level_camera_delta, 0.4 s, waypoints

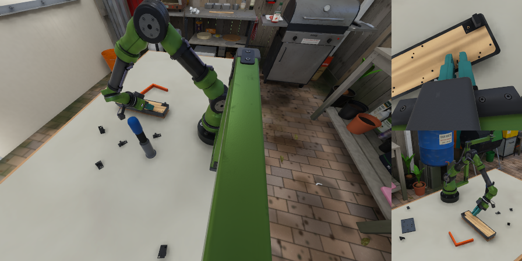R -247 474 539, 34 77 54, 85 0 -53, 11. Camera 540, 0 78 62, 100 0 0

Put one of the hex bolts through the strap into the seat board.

R495502492549500469500
